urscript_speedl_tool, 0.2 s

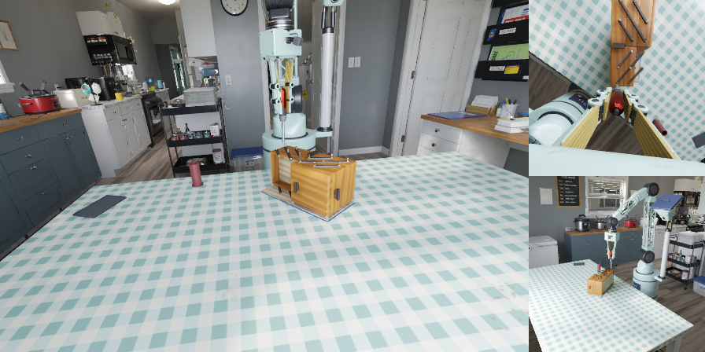R 58 128 930, 0 100 0, -81 0 -59, 27. Base. Camera 430, -2 39 92, 100 6 0

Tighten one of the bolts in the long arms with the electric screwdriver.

speedl(in_tool([0.027, -0.005, 0.007, 0.00, 0.00, 0.00]), a=5)
rq_move(254)
set_base([0.000, 0.000, 0.00])
